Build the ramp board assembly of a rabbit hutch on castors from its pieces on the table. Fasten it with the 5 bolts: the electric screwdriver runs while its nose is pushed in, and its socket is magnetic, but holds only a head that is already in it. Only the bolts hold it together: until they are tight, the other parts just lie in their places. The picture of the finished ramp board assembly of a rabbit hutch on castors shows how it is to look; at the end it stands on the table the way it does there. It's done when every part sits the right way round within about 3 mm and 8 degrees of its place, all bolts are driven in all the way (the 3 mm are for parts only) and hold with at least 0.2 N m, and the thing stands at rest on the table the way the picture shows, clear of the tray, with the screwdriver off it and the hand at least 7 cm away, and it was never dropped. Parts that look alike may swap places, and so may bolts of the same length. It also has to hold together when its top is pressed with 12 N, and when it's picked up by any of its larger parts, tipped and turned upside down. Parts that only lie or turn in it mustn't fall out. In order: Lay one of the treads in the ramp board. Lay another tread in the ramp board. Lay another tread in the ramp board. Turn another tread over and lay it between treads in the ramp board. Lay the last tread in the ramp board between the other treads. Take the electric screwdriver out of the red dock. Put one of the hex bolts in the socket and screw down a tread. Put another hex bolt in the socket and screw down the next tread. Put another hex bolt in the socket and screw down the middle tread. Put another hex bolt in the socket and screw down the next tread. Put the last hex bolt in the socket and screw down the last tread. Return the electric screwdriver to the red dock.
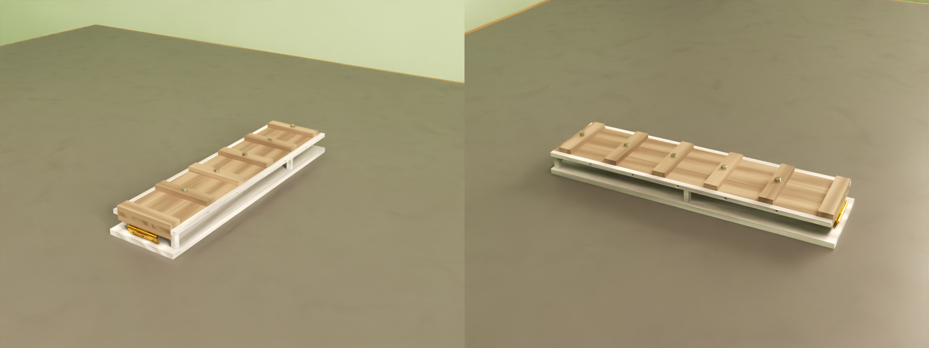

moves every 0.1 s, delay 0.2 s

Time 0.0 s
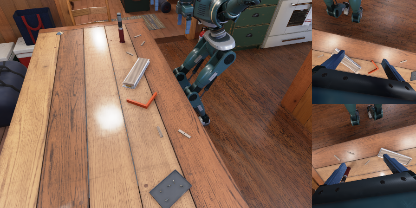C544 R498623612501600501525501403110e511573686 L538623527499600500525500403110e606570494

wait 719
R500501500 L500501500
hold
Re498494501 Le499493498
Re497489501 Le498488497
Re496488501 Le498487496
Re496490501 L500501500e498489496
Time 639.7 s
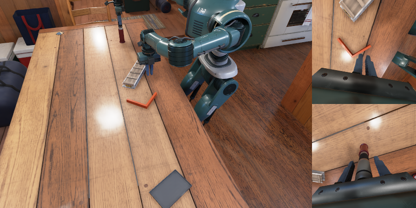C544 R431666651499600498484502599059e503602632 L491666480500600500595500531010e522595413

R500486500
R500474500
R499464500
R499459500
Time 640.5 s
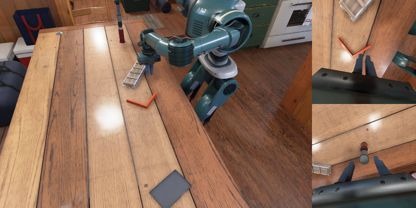C544 R430645651499600498484502599059e503596632 L491666480500600500595500531010e522595413

hold
hold
hold
hold
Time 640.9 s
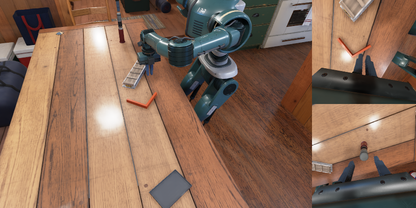C544 R430641651499600498484502599059e503594632 L491666480500600500595500531010e522595413

hold
hold
hold
hold
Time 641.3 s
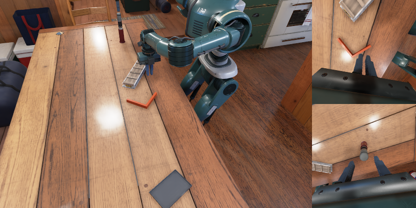C544 R430641651499600498484502599059e503594631 L491666480500600500595500531010e522595413

hold
hold
hold
hold
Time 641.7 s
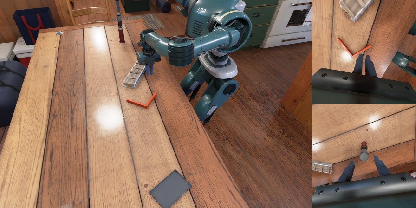C544 R430641651499600498484502599059e503594631 L491666480500600500595500531010e522595413

done
